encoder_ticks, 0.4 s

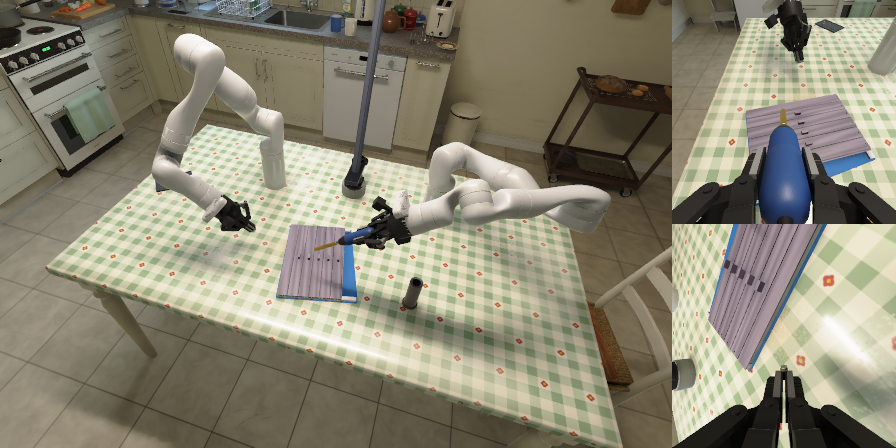R joints -5 41 15 108 -42 69 91, 412 -262 862, -23 59 -77, 61 -53 -59, 2. L joints -49 78 -104 109 48 54 34, 459 132 1003, 1 -79 -62, -100 0 0, 33. Camera 1116 223 1705, -68 -18 -71, -29 96 4
1991,2513,2222,3278,1566,2830,3086,2,1486,2939,862,3292,2592,2660,2433,33

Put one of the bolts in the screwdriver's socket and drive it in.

1984,2579,2082,3192,1525,2831,3362,0,1485,2940,860,3291,2590,2661,2435,0
